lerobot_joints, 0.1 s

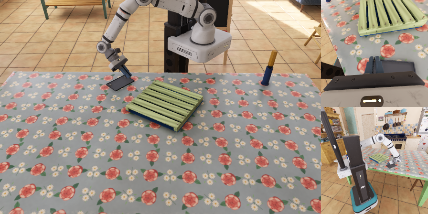R joints 123 64 81 33 78 29, -115 -483 805, 74 17 -65, 18 -98 -5, 6. Torso joints 518. Base. Camera 956 -1316 1672, -53 55 -64, 72 69 0
{"j1.pos": 122.9, "j2.pos": 63.8, "j3.pos": 80.7, "j4.pos": 33.2, "j5.pos": 77.8, "j6.pos": 28.5, "grip.pos": 5, "t1.pos": 517.6, "forward.pos": 0.0, "left.pos": 0.0, "turn_left.pos": 0.0}

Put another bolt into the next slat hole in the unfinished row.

{"j1.pos": 116.7, "j2.pos": 59.5, "j3.pos": 84.1, "j4.pos": 27.8, "j5.pos": 76.3, "j6.pos": 38.3, "grip.pos": 0, "t1.pos": 517.5, "forward.pos": 0.0, "left.pos": -0.1, "turn_left.pos": 0.0}
